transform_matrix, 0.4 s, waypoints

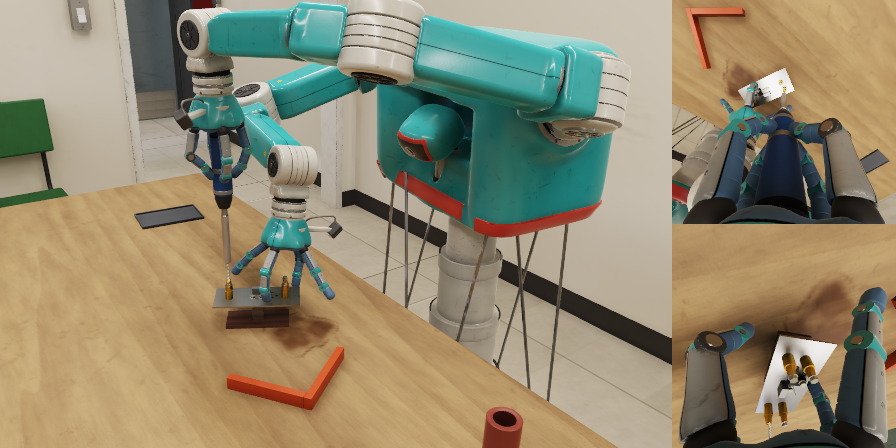R 406 7 810, 17 14 -98, 75 62 22, 85, tips 0 -49 123, 92 0 112, 0 50 123, -96 0 108. L 491 -24 1020, -2 -1 -100, 100 -1 -2, 22, tips 0 15 120, 18 0 121, 0 -20 122, -17 0 122. Base. Camera 712 886 1315, -39 -84 -38, -91 42 1
right matrix: -0.637 0.753 0.167 0.406 0.771 0.620 0.143 0.007 0.004 0.220 -0.976 0.810; gripper: 0.085; thumb: 0.000 -0.049 0.123; index: 0.092 0.000 0.112; middle: 0.000 0.050 0.123; ring: -0.096 0.000 0.108
left matrix: 0.007 1.000 -0.018 0.491 1.000 -0.007 -0.006 -0.024 -0.006 -0.018 -1.000 1.020; gripper: 0.022; thumb: 0.000 0.015 0.120; index: 0.018 0.000 0.121; middle: 0.000 -0.020 0.122; ring: -0.017 0.000 0.122
base: 0.000 0.000 0.000

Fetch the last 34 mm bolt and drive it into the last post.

right matrix: -0.636 0.753 0.167 0.406 0.771 0.620 0.143 0.007 0.004 0.220 -0.976 0.810; gripper: 0.086; index: 0.096 0.000 0.108
left matrix: 0.007 1.000 -0.018 0.492 1.000 -0.007 -0.006 -0.025 -0.006 -0.018 -1.000 1.024; gripper: 0.007; thumb: 0.000 -0.010 0.102; index: -0.020 0.006 0.088; middle: -0.001 0.015 0.096; ring: 0.022 0.006 0.086
